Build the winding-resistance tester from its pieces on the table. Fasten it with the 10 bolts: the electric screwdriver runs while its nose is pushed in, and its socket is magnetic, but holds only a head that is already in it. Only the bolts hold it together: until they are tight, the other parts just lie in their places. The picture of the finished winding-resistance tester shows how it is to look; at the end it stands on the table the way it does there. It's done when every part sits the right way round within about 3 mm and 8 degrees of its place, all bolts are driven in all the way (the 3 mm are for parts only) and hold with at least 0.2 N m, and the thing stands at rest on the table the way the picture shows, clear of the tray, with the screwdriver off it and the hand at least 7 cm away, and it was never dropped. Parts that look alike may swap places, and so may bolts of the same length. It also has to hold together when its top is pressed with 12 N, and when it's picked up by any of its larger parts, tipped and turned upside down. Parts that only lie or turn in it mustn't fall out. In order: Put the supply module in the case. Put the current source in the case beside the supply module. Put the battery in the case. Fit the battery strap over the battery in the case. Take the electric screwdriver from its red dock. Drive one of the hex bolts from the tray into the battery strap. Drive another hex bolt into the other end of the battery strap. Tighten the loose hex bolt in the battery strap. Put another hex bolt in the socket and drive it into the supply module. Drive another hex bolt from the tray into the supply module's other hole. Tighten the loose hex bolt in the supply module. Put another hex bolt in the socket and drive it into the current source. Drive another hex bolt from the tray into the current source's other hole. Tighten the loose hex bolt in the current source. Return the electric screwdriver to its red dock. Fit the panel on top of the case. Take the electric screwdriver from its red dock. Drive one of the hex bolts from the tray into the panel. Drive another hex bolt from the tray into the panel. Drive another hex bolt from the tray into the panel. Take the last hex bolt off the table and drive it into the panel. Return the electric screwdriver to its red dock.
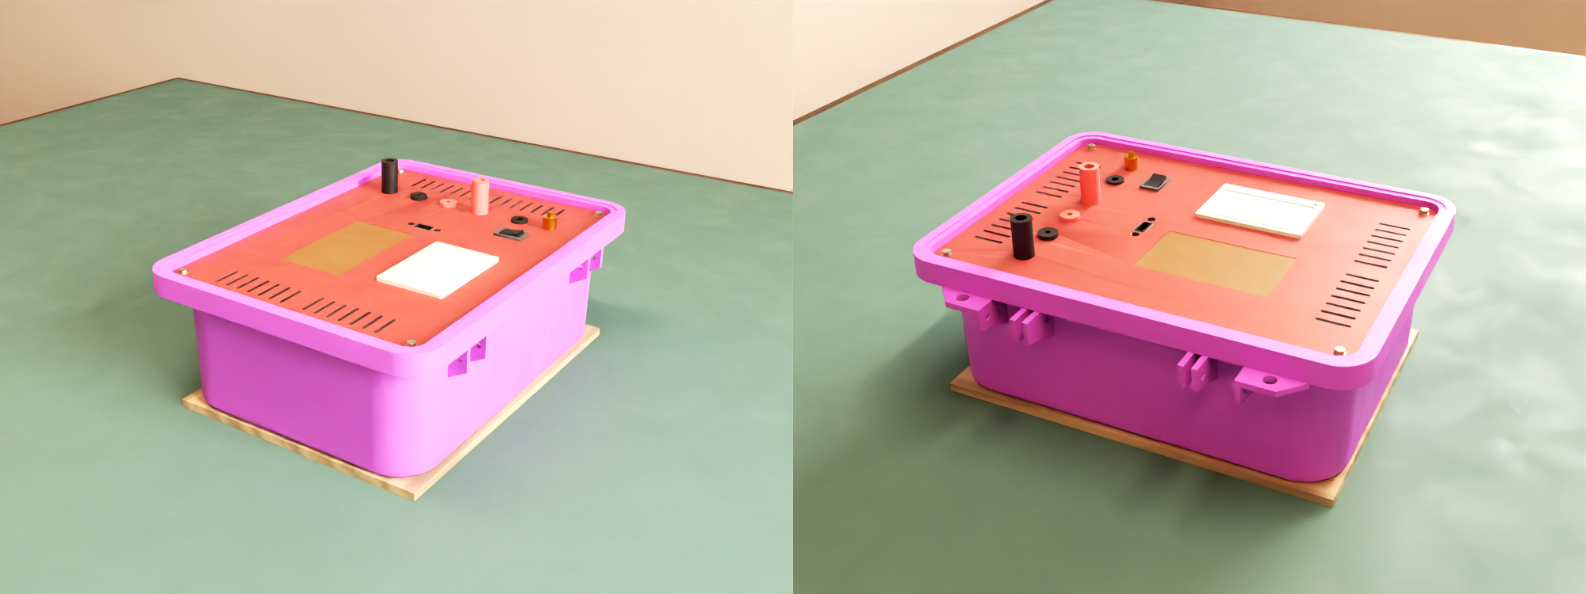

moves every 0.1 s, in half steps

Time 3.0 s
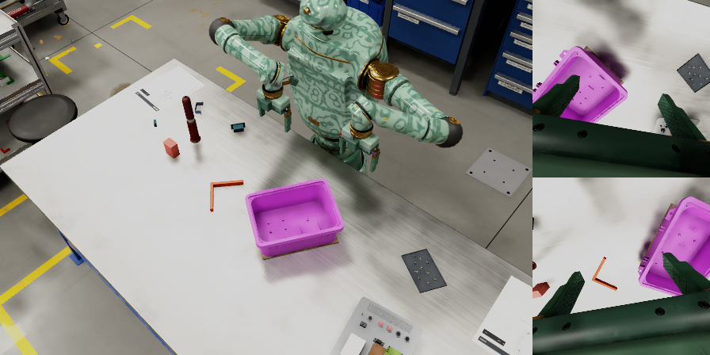C550 R488799565500600501572501431110e444743624 L554802520500600501572500431110e621775522

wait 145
R501500501
R501498501500500497500
R506498503499502493500 L501498501
R511498506499502487500
R515496507500504480500
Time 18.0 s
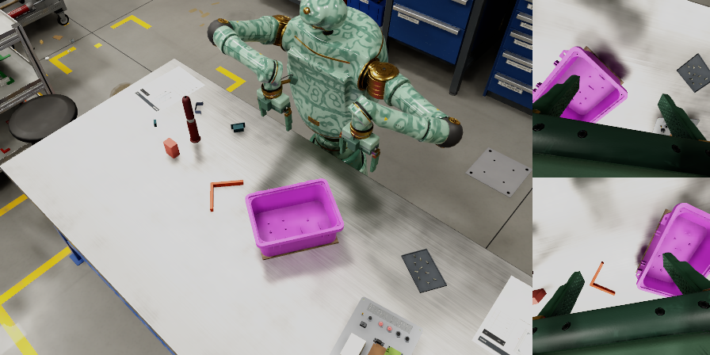C550 R489799566507600501572495430110e443745624 L554802520500600501572500431110e621775522

R517494509500506475500e470536509
R518490510499508467500
R518486513498510463500e460554519
R517482514499512459500
R508474514499516453500e456570532
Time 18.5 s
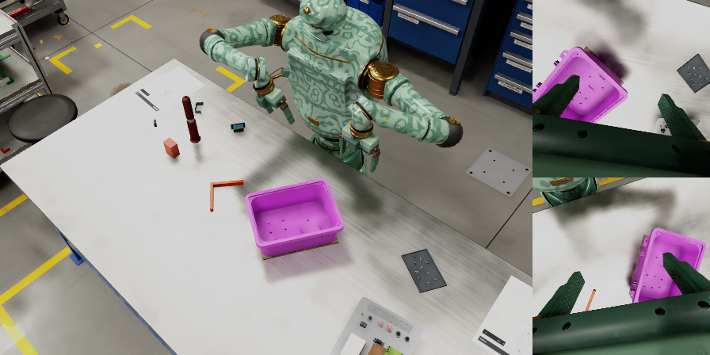C550 R494796569535594498561475425110e433757629 L554802520500600501572500431110e621775522

R500466517498518449500
R488464522499522448500e457586547
R476460524501524446500
R460460525501528443500e466594569
R444460532502532442500e472598580
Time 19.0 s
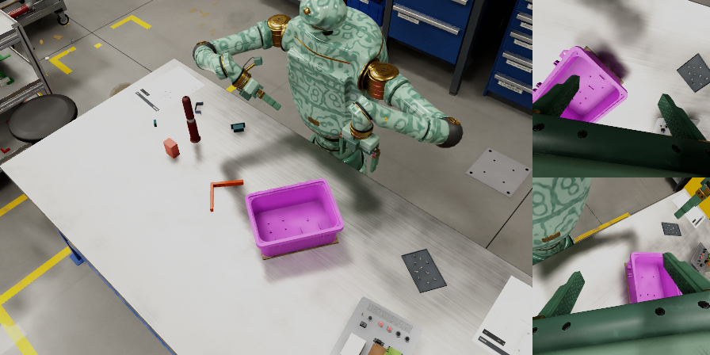C550 R487784575577562483520451415110e422779643 L554802519500600501572500431110e621775522

R430464540505534445500e480594592
R421470545505536448500e488584600
R414474552505538451500e498574610
R410480562508540456500e507562619
R411482569511540459500e515546622
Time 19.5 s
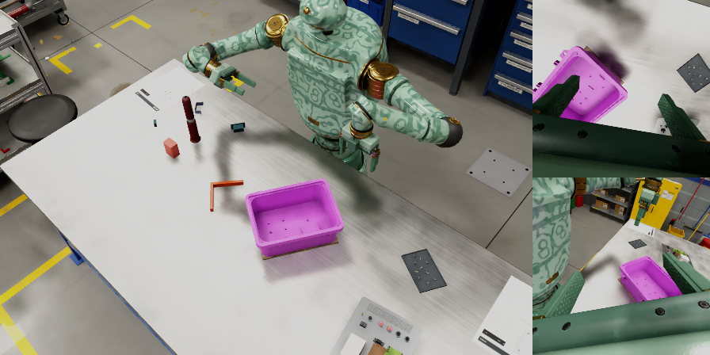C550 R467777587586529457472457414110e420800672 L554802519500600501572500431110e621775522

R417486575512538463500e522530623
R427486577515536469500e528512621
R439486575517534475500
R455484571517532480500e531474609
R466486563520530486500
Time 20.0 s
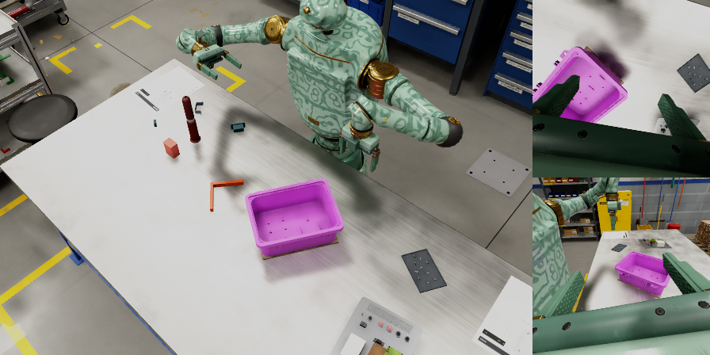C550 R447773608570515430432482429110e427801705 L554802520500600501572500431110e621775522

R471496548524528493500 L500500500
R470512529530526502500e524410571
R466528514532522510500e519386554
R466536502532518519500
R472538494532514522500e510380507
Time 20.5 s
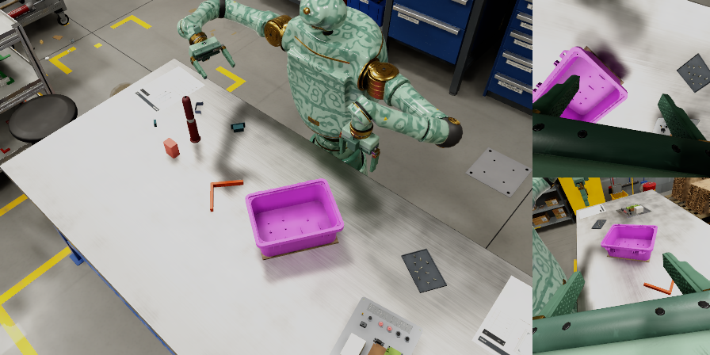C550 R438779613551540424419494442110e433776722 L554802520500600501572500431110e621775522

R480538488532508522500
R490540481531502520500e501392469
R498540475527498519500
R506540472525494517500
R512540472524492516500
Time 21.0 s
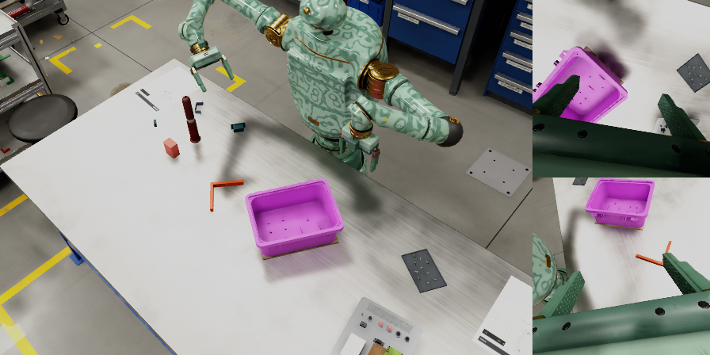C550 R437790607543567439421496439110e433748712 L554802520501600501572500431110e621774522

R516540471520490514500
R520540472517490512500
R523538475514490509500
R524534479513488507500
R523530481511490506500
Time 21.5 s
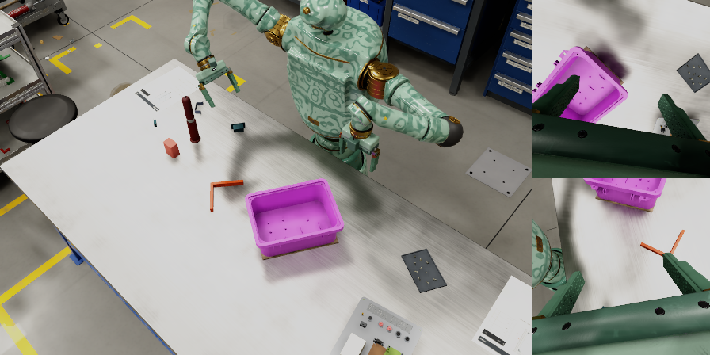C550 R443801600542579455428499431110e431737695 L554802520500600501572500431110e621774522

R520526483508492503500
R517520489506492503500e499486465
R513514493504494501500
R509508497
hold
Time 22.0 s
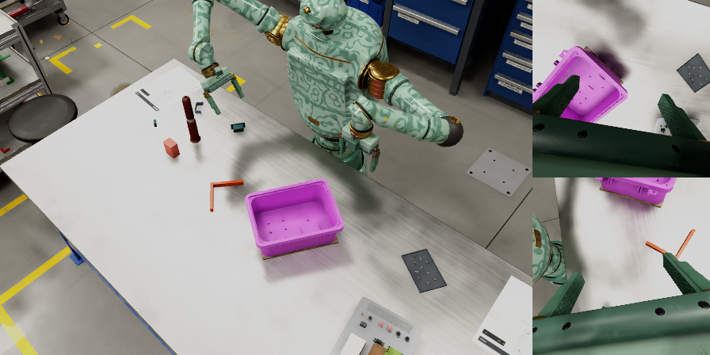C550 R447806597542582461431501427110e431734686 L554802519500600501572500431110e621774522

hold
hold
hold
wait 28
Re489520508
Re477544517
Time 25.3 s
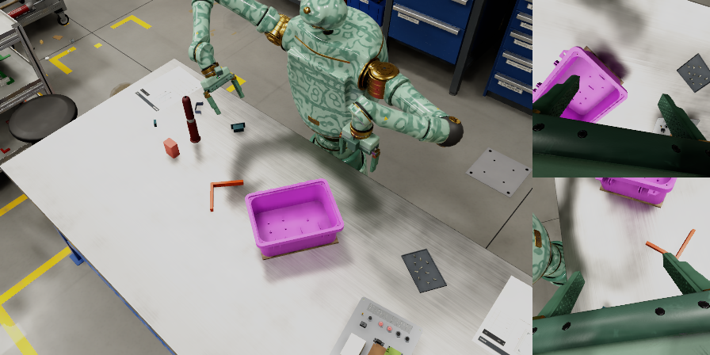C550 R447805597542582461431501427110e430735687 L554802519500600501572500431110e621774522

R500500500e471558519
Re474560517
Re477558514
Re479556510
Re482554507
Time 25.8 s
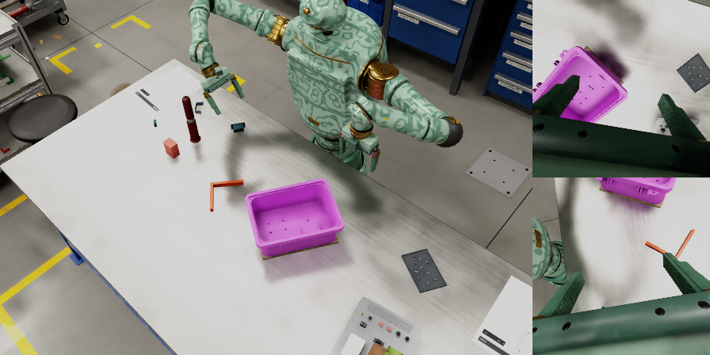C550 R447805597542582461431501427110e423751691 L554802520500600501572500431110e621775522

Re484552504
Re486552503
Re487550501
Re490548498
Re492542497
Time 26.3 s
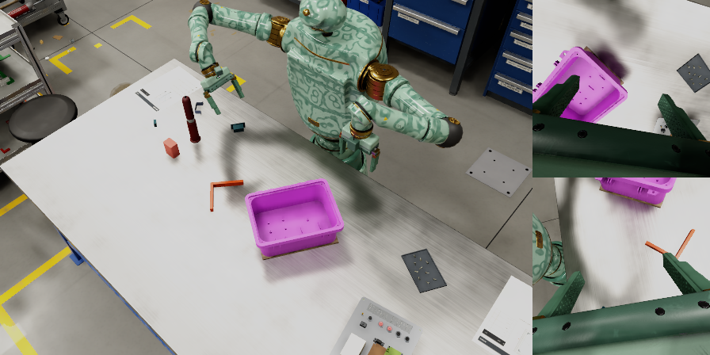C550 R446806597542582461431501427110e420764691 L554802520500600501572500431110e621775521

hold
hold
hold
hold
hold
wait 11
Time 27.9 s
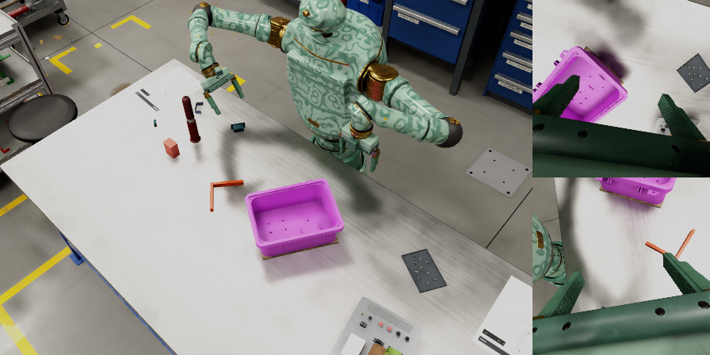C550 R447805597542582461431501427110e419767691 L554802520500600501572500431110e621775521

Le503492503
R503498500500498500500
R510500499499494499500
R521502496500492497500e500486489
R527502493500488497500e503468483
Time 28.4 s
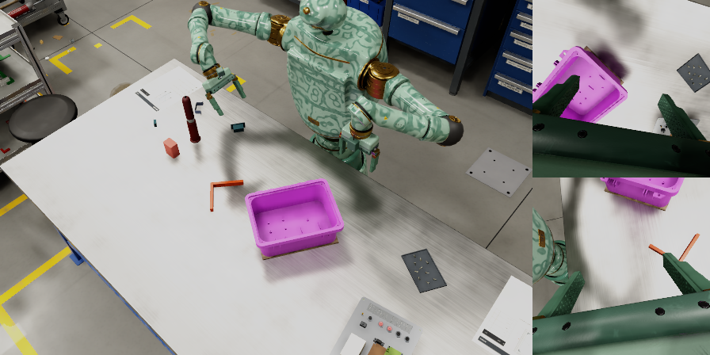C550 R449806596545581463435502424110e419765690 L554802519501600501572500431110e621774522

R530502496501488496500e507454482 Le499504499
R527504499501490496500e510448482
R517502497503494497500e516442485
R507498499e521432488
R496500504500502500500e527434493
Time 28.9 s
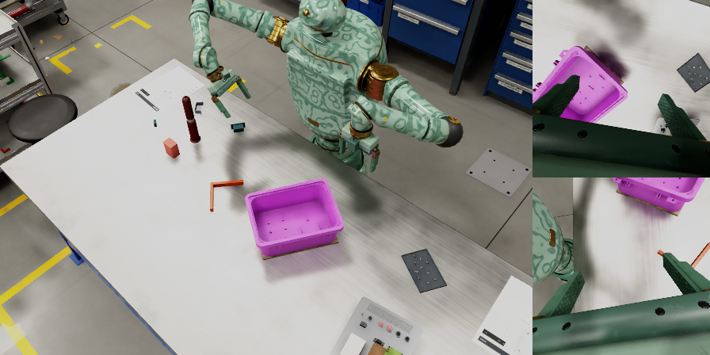C550 R454807596550580467440504420110e422750685 L554802519500600501572500431110e621774522

R483498505500508503500e530436499
R474496505499512504500e531442503
R472494505499512504500e530450505
R473494507499510504500e527464505
R480494505499508504500
